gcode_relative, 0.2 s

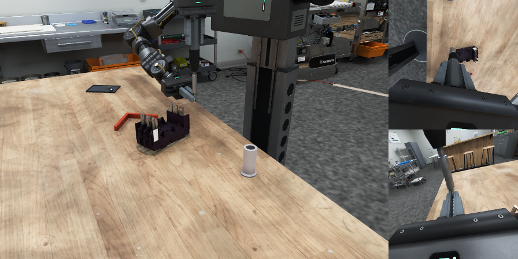R 513 71 168, 25 95 -16, 97 -26 0, 4. L 517 82 353, 0 -1 -100, 92 -38 0, 29. Base. Camera 1236 738 540, -66 -61 -44, -67 74 -1

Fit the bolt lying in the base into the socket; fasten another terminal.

T1 G91 G1 X0.0 Y0.0 Z0.0 A0.0 B0.0 C0.0 S0.0
T2 G91 G1 X0.0 Y0.0 Z0.0 A0.0 B0.0 C0.0 S0.0
